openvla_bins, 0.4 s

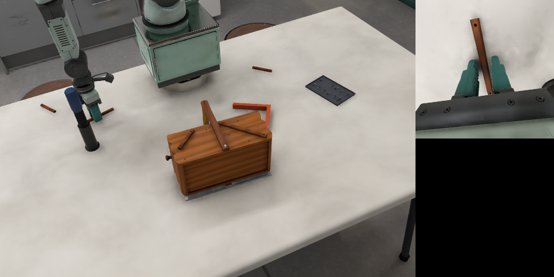R -400 -82 1416, 8 70 71, 60 54 -59, 25. Camera 920, -8 -71 -70

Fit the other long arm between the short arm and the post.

128 128 128 128 128 128 51
